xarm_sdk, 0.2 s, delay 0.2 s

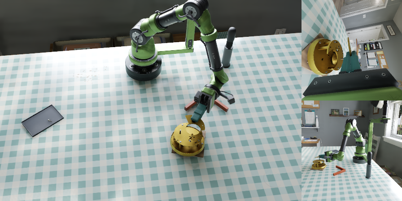R 415 157 881, 79 -60 -13, 11 -8 99, 4. Camera 1229 -98 1974, -64 7 -76, 11 99 0
arm.set_servo_cartesian([415.3, 157.0, 880.8, 97.7, 0.1, 53.0])
arm.set_gripper_position(39)

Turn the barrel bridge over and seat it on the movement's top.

arm.set_servo_cartesian([411.4, 160.3, 852.1, 97.9, -0.5, 44.8])
arm.set_gripper_position(2)
